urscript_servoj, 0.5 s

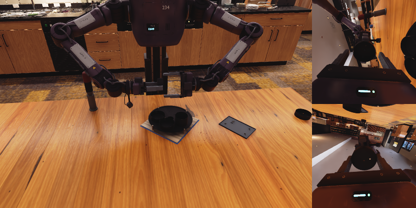R joints 66 58 -110 104 14 45 43, 416 -27 965, 0 100 0, -96 0 -27, 72. L joints 56 57 -96 105 5 42 128, 415 5 966, 1 -100 0, 28 0 -96, 92. Torso joints 739. Base. Camera 1248 -107 1420, -83 6 -55, 8 100 -1
servoj([1.1552, 1.0173, -1.9205, 1.8197, 0.2490, 0.7824, 0.7563]) # right
rq_move(88) # right
servoj([0.9708, 0.9998, -1.6733, 1.8383, 0.0786, 0.7272, 2.2272]) # left
rq_move(41) # left
set_torso([0.739])
set_base([0.000, 0.000, 0.0000])

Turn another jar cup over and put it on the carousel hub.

rq_move(111) # right
servoj([0.9617, 0.9514, -1.6648, 1.8289, 0.0747, 0.6891, 2.2245]) # left
rq_move(134) # left
set_base([0.000, 0.000, 0.0001])
